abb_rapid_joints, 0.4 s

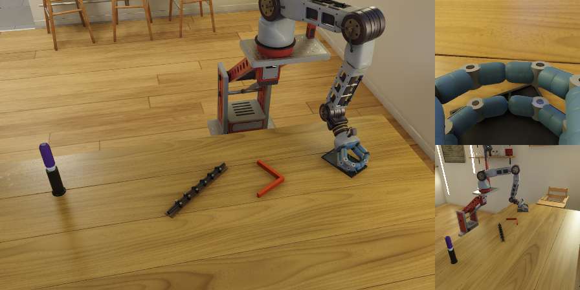R joints -21 76 118 13 -76 94, 778 160 25, 88 11 -45, 12 -99 -1, 0, tips 18 -7 129, 18 5 130, -18 8 131, -18 -8 130. Torso joints 531. Base. Camera 1802 -615 1125, -75 17 -64, 22 98 1
MoveAbsJ [-20.9,75.9,117.7,12.6,-75.9,93.9], vmax, fine, tool0;
g_MoveTo 0.0;
Set_thumb [18.4,-6.9,129.5];
Set_index [18.4,4.6,129.5];
Set_middle [-18.4,7.9,130.6];
Set_ring [-18.4,-8.1,130.3];
Set_torso [530.6];
Set_base [0.0,0.0,0.0];

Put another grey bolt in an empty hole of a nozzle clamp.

MoveAbsJ [-20.9,76.2,117.4,12.6,-76.0,94.0], vmax, fine, tool0;
g_MoveTo 0.1;
Set_thumb [18.4,-3.2,126.9];
Set_index [18.4,-2.1,125.9];
Set_middle [-18.4,-1.0,125.5];
Set_ring [-18.4,0.0,125.3];
Set_base [0.0,-0.2,0.0];
